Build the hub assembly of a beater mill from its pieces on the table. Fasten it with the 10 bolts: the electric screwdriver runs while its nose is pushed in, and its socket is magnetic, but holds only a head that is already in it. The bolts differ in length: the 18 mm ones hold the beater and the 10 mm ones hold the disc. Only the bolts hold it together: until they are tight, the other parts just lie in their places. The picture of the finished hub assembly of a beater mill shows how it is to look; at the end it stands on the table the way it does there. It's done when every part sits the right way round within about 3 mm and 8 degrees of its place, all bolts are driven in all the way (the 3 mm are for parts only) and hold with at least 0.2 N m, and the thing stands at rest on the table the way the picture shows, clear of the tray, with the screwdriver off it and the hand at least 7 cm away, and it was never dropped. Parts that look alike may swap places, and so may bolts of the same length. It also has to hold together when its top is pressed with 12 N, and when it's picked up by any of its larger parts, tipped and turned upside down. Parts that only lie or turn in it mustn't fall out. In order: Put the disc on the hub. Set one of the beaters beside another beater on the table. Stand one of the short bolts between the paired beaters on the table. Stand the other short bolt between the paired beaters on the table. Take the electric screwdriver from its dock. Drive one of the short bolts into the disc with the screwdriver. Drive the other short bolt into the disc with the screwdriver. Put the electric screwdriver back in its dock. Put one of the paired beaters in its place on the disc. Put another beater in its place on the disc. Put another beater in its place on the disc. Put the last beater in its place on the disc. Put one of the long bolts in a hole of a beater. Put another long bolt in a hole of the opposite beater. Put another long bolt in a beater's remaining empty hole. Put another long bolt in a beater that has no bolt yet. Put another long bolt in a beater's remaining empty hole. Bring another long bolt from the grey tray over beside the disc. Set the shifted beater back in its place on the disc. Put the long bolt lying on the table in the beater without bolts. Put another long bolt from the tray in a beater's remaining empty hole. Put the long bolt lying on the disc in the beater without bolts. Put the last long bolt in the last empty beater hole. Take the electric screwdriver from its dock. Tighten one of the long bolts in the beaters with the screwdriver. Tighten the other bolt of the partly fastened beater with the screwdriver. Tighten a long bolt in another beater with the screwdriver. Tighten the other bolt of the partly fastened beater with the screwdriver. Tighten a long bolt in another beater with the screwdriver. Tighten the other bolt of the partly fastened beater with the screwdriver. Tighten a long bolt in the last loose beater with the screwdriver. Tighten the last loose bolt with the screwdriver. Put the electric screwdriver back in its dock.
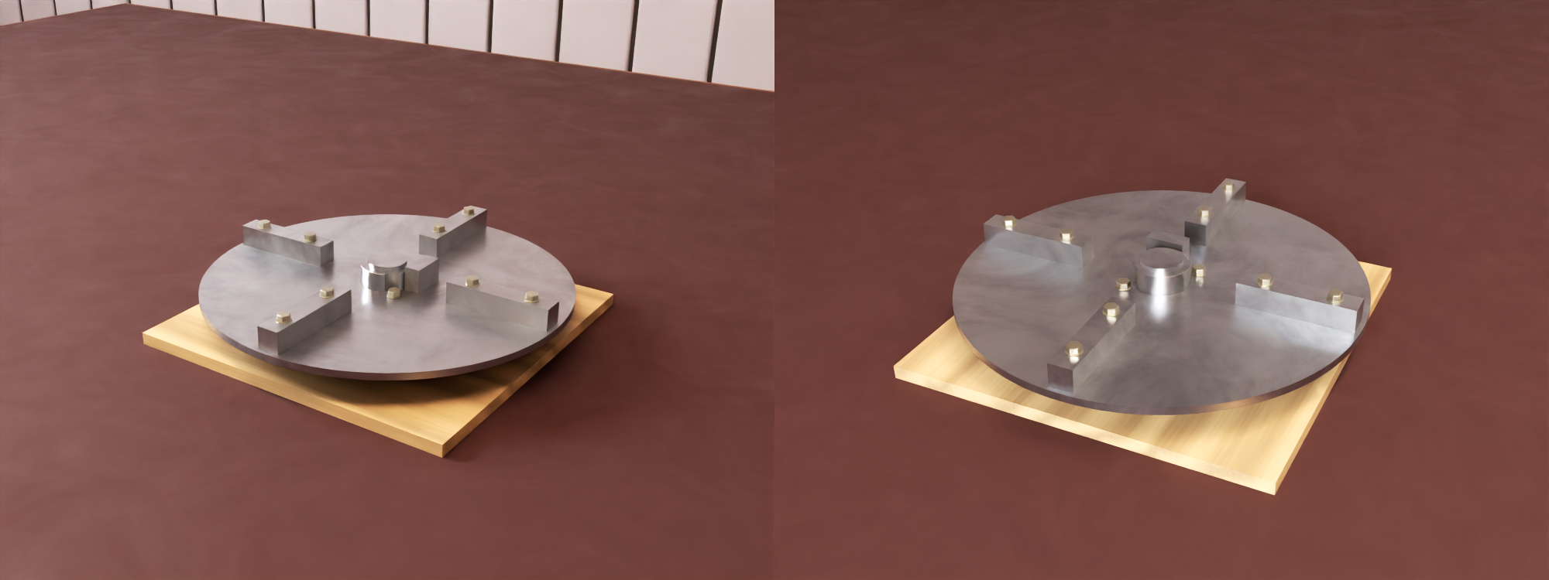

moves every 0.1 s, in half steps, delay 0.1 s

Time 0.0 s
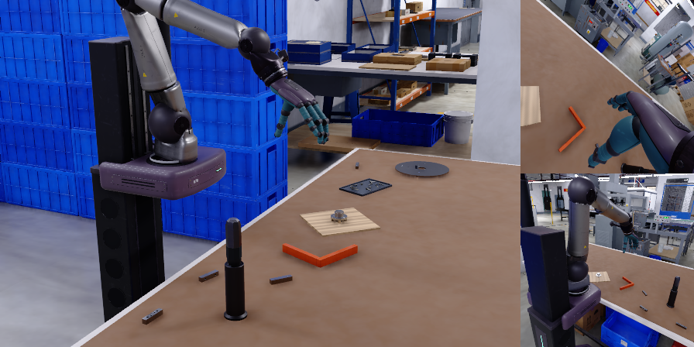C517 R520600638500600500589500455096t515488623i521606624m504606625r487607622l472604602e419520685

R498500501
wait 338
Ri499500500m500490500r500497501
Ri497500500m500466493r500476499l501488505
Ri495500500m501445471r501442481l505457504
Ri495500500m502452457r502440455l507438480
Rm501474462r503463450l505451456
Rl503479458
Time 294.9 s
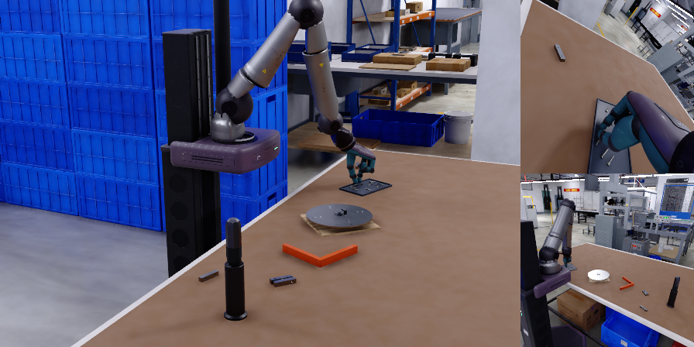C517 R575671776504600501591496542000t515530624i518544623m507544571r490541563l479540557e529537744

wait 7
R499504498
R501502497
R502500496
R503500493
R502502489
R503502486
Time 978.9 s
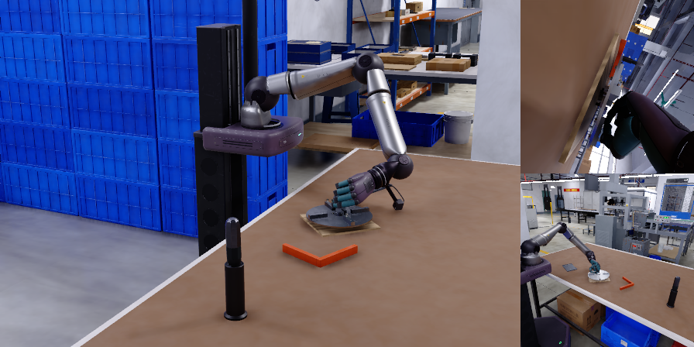C517 R544666704409536518479496402000t517539606i519551608m507544571r490541563l479539557e579583782

hold
hold
hold
hold
hold
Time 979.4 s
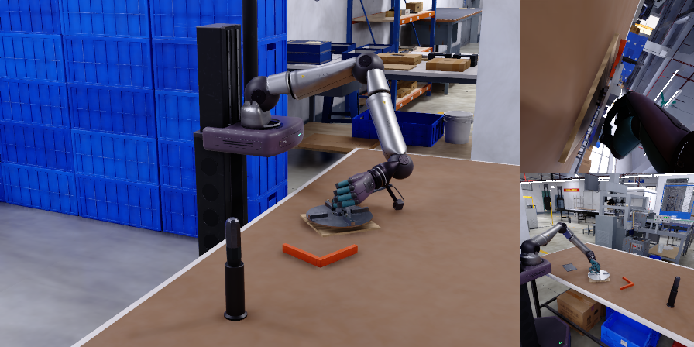C517 R544666704409536518479496402000t517539606i519551608m507544571r490541563l479539557e579583782

hold
hold
hold
hold
hold
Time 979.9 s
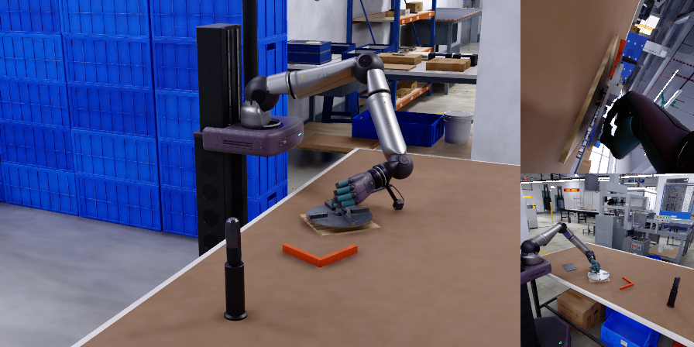C517 R544666704409536518479496402000t517539606i519551608m507544571r490541563l478539557e579583782

hold
hold
hold
hold
hold
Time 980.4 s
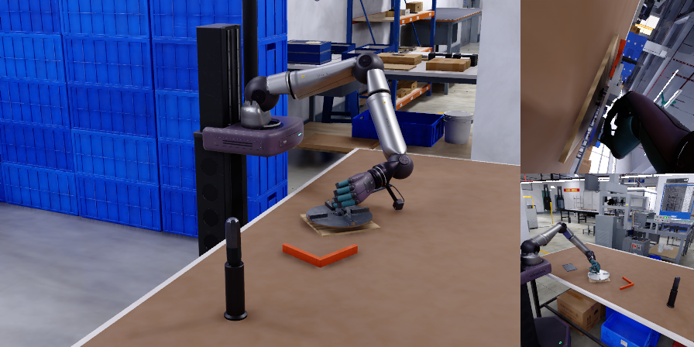C517 R544666704409536518479496402000t517540606i519551607m507544571r490541563l479539557e579583782

hold
hold
hold
hold
hold
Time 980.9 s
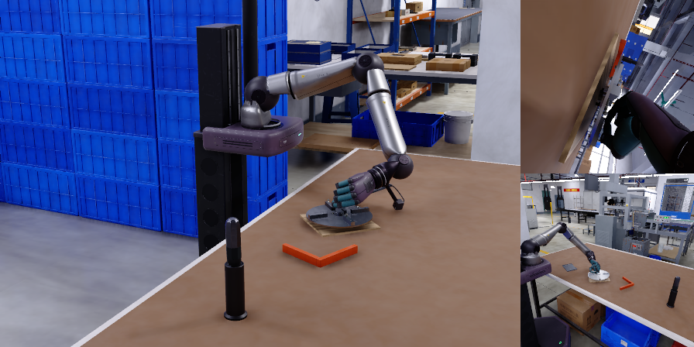C517 R544666704409536518479496402000t517539606i519551608m507544571r490541563l478539557e579583782

hold
hold
hold
hold
hold
hold
